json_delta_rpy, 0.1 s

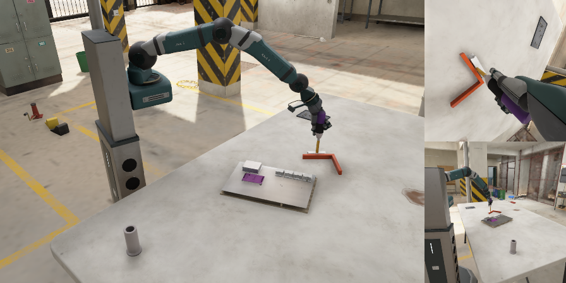R 637 -500 144, 11 -83 -54, 66 47 -58, 0, tips 71 93 77, 22 45 84, 5 40 72. Base. Camera -382 -1406 815, 41 78 -48, 87 -49 -4

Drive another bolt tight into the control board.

{}
